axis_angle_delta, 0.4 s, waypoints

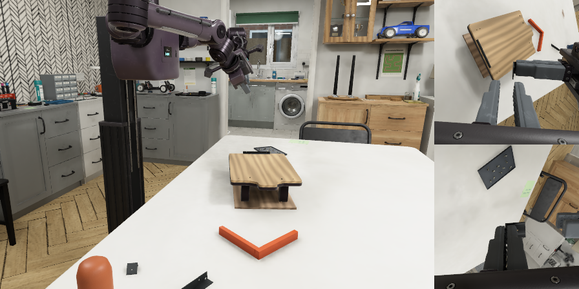R 452 -26 307, 29 69 -66, -35 72 60, 1. L 433 48 340, 29 -70 -65, -31 -71 63, 15. Base. Camera 663 -1196 395, -26 93 -25, 96 27 1

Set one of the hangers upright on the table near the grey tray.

right position: 0.2 0.4 -1.0; rotation: 0.52 0.57 -0.63 3.4; gripper: 0.0
left position: 0.0 0.0 0.0; rotation: -0.71 0.61 0.35 0.7
